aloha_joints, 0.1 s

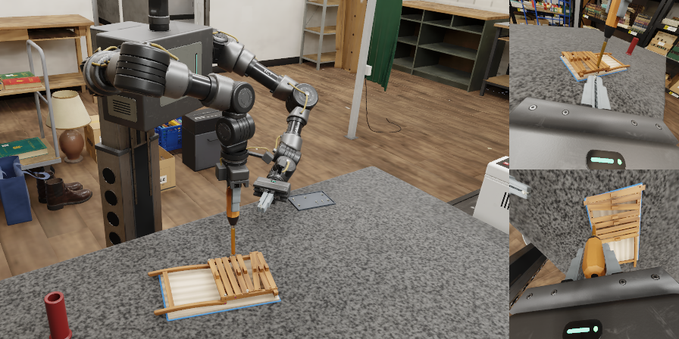R joints 111 34 -120 112 -67 9 -62, 495 -256 204, 1 0 -100, 74 -68 1, 31. L joints 65 21 -121 90 27 8 -115, 489 -77 100, 17 -97 -16, -98 -17 0, 2. Torso joints 744. Base. Camera 1045 -1163 829, -43 79 -44, 87 50 5
[1.134, 0.368, -2.119, 1.577, 0.471, 0.133, -2.013, 0.02, 1.935, 0.586, -2.092, 1.951, -1.167, 0.163, -1.078, 0.28, 0.744, 0.000, 0.000, 0.000]

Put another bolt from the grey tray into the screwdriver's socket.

[1.134, 0.369, -2.119, 1.577, 0.471, 0.133, -2.012, 0.03, 1.935, 0.589, -2.093, 1.948, -1.167, 0.166, -1.083, 0.00, 0.744, 0.000, 0.000, 0.000]
